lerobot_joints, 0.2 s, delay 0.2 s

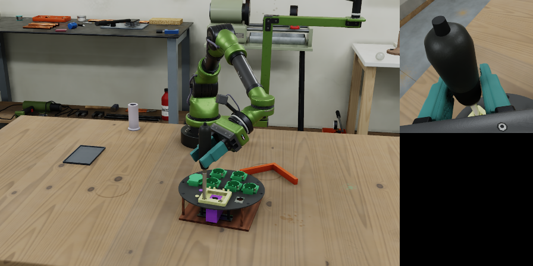R joints -19 42 9 79 -96 80 -90, 581 75 951, 56 -66 -50, -77 -64 -1, 36. Camera 1726 242 1466, -92 -14 -36, -15 99 1
{"j1.pos": -19.4, "j2.pos": 41.6, "j3.pos": 9.4, "j4.pos": 78.6, "j5.pos": -96.5, "j6.pos": 79.7, "j7.pos": -89.9, "grip.pos": 39}

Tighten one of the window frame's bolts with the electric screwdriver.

{"j1.pos": -18.5, "j2.pos": 42.5, "j3.pos": 10.8, "j4.pos": 78.6, "j5.pos": -97.7, "j6.pos": 80.3, "j7.pos": -89.5, "grip.pos": 0}
